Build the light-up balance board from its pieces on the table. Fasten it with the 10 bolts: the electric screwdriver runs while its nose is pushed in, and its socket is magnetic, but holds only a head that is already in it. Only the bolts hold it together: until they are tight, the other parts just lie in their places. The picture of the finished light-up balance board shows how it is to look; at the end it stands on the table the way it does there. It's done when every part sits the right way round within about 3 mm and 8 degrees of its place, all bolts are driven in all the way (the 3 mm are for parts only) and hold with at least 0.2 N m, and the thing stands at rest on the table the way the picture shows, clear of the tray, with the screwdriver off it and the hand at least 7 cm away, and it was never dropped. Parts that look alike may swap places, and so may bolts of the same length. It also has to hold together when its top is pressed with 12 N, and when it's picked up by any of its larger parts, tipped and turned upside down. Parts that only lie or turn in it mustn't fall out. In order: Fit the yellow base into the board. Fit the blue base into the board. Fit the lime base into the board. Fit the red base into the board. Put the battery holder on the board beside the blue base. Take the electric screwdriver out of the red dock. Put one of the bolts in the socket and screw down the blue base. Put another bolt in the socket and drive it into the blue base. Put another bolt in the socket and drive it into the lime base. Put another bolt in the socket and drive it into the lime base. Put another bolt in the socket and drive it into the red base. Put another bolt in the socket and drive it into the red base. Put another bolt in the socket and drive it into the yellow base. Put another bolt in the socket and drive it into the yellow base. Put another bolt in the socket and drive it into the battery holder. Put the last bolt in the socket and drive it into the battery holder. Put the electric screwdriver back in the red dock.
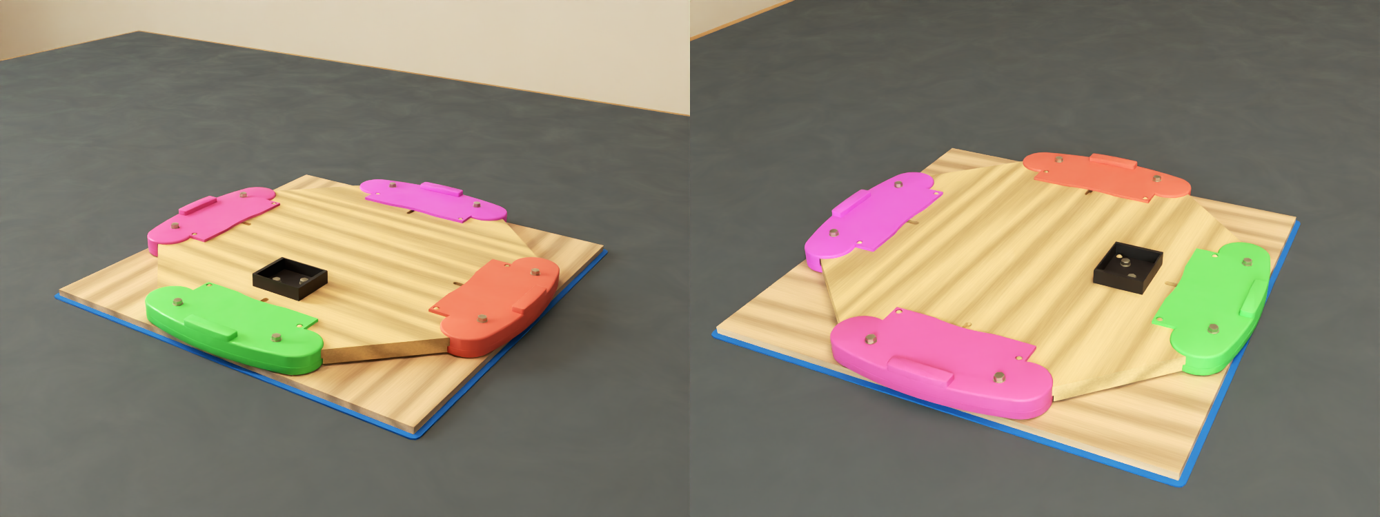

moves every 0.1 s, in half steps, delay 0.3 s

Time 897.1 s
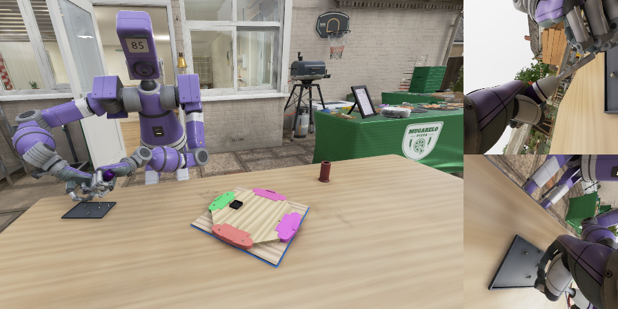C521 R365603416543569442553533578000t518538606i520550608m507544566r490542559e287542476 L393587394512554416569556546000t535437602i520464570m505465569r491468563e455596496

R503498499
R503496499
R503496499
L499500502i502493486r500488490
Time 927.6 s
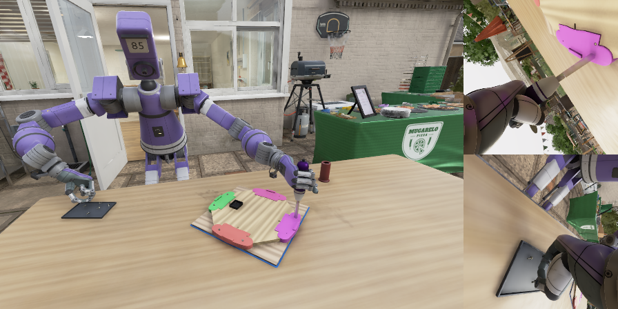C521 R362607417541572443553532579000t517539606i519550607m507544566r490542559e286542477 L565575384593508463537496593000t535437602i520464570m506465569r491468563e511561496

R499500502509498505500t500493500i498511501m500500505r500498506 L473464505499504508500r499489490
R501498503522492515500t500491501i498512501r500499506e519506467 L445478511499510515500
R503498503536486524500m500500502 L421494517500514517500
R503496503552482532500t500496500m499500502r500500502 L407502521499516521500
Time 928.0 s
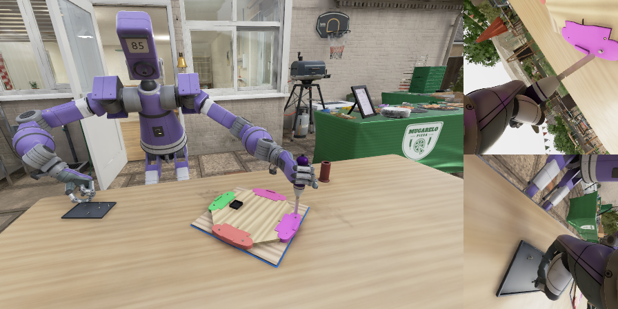C521 R361607417540573444552532579000t517539606i519552607m507543568r490541561e287542476 L564568384592508462538497592000t535437602i520464570m506465569r491468563e514558498

R505498504559480537500m499500502 L403508519498518523500
R507498505558478539500m500500502 L404510515498518523500
R507502505551480534500m500500502 L403510515498518523500m499490488
R506510502541484528500 L402510517500518523500
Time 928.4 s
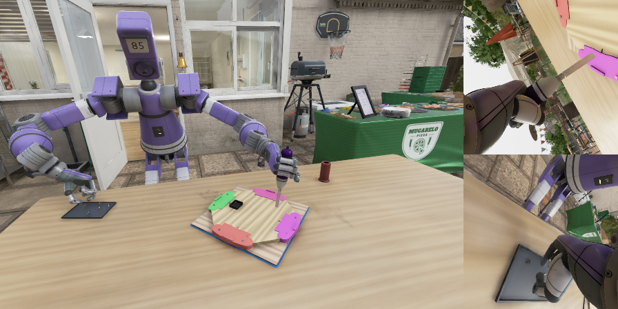C521 R361607419530591471539516590008t517531607i518563608m506543572r490540566e298547462 L547567387586518453547504588000t535437602i520464570m506465569r491468563e517558506

R504514501527490519500 L399510520499520525500
R501514503513496511500 L394510520499520525500
R499508502 L397510519497518525500
R497506501 L399510518497518525500m500490488
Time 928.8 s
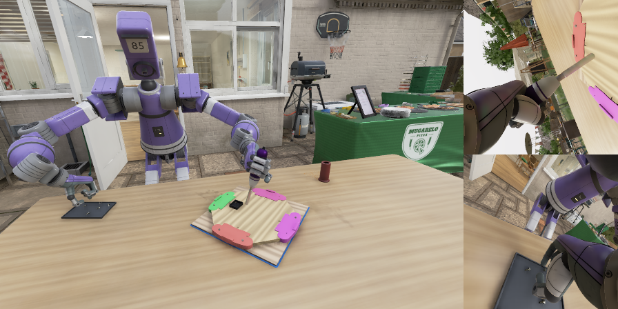C521 R362608421510599505527492596008t517530606i518563608m506543574r490540566e313551450 L527570390576530442557513581000t535437602i520464570m505465569r491468563e518559511

R500502500500500500500 L402510517498518523500
L408508519498518523500
R500500500 L408508519498518523500
L403510519500520523500
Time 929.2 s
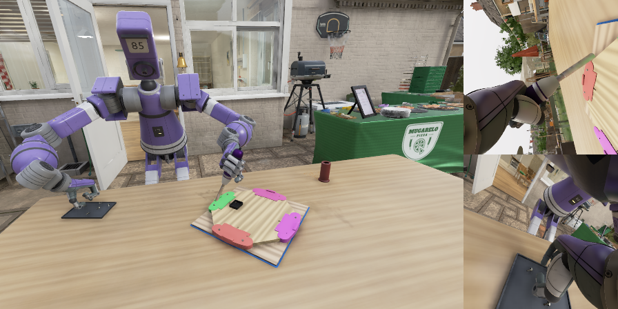C521 R361610421507599508526490596008t517530606i518563608m506543574r490540566e314551449 L505573393562540432564525573000t535437602i520464570m505465569r491468563e516563513

L399512518500520523500
L397514517499520525500e478528496
L397512517497518525500r498489490
L399510518498518523500m501490488
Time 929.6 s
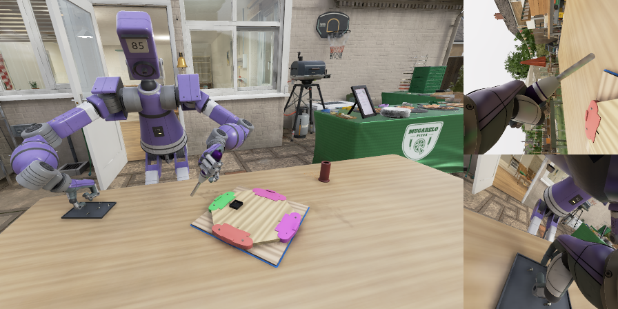C521 R362610421507599509526490596008t517530606i518563608m506543574r490540566e314551449 L485575396545547424569536563000t535437602i520464570m505465569r491468563e513569514

L404510517499518521500
L411510516499518519500
L422510514499516519500
L443506511501510515500
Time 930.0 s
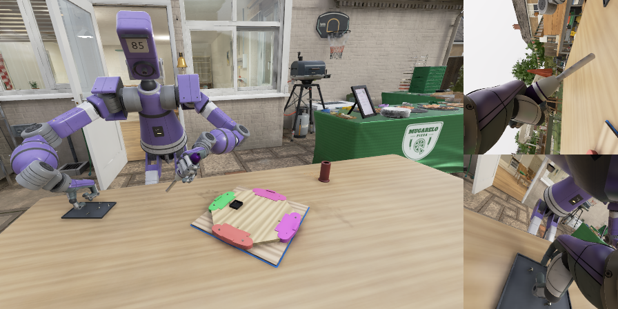C521 R362610421507599509526490596008t517530606i518563608m506543574r490540566e314551449 L465578399529551419569547555000t535437602i520464570m505465569r490468563e508574513

L465502508501506509500r499488491
L483500504
hold
Lm500490488
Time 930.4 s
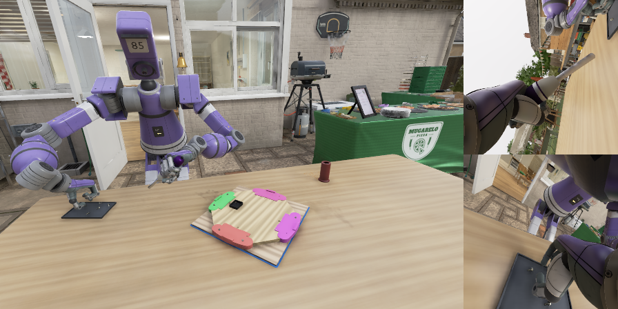C521 R362610421507599509526490596008t517530606i518563608m506543574r490540566e314551449 L448580401514553416568557547000t535437602i520464570m506465569r490468563e501582512

Lr499489490
hold
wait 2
Lr500488490
hold
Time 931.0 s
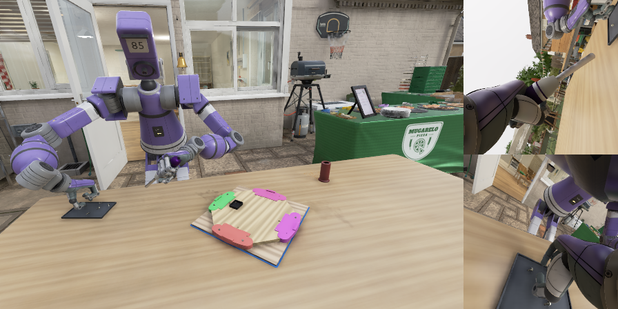C521 R362610421507599509526490596008t517530606i518563608m506543574r490540566e314551449 L447580402513552416568557546000t535437602i520464570m505465569r491468563e501582512

hold
Lm499490487
hold
hold
hold
Lm500490488
Lr499488491
hold
hold
hold
hold
Lr498489490
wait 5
Lm501490488
Lr499488491
hold
hold
hold
hold
Lr500489490
hold
Lm500490488
hold
hold
hold
Lr499488491
hold
Lm499489489
hold
hold
hold
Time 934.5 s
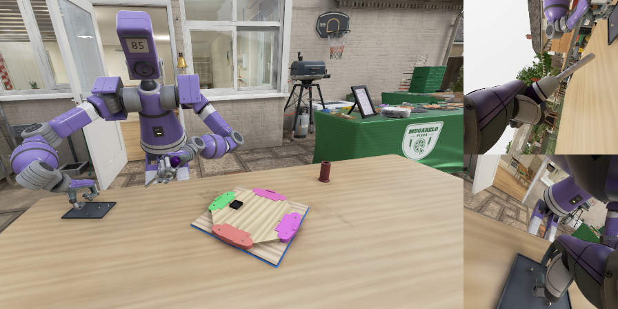C521 R362610421507599509526490596008t517530606i518563608m506543574r490540566e314551449 L447580402513552416568557546000t535437602i520464570m506465569r491468563e501582512

R497500501 Lm500490488
R495502502500502500500
R490504503500506500500
R484506503500512500500 Lr498489490
R480508503500514500500
